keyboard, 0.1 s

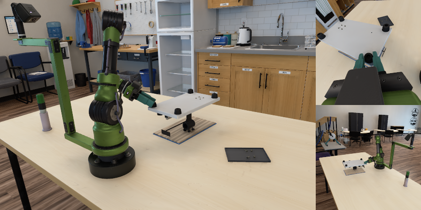R -49 341 1052, 84 52 -16, -18 0 -98, 27. Camera 1258, -2 32 95, 100 6 0

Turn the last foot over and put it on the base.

> z13
